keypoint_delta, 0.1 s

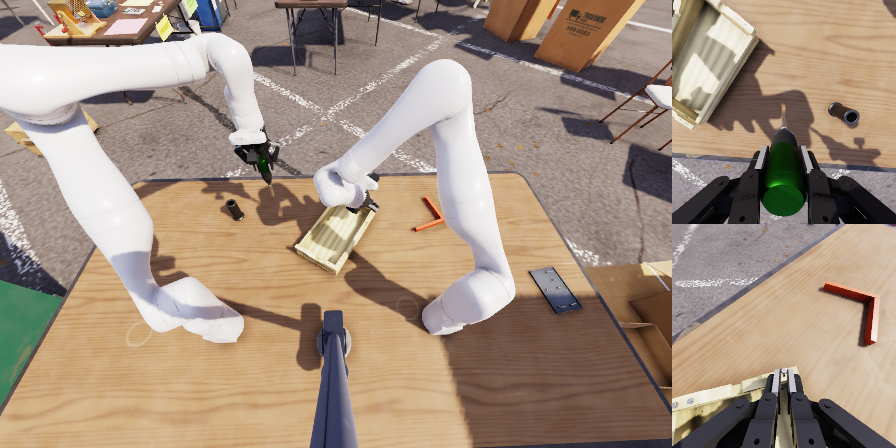R 127 709 555, 46 77 44, 70 -1 -72, 6. L -234 546 578, 0 100 -1, -99 0 -12, 32. Camera 1573, 0 84 54, 100 0 0

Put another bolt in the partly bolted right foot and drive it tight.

R499502500504500495496500504 L500499500532500504468500496
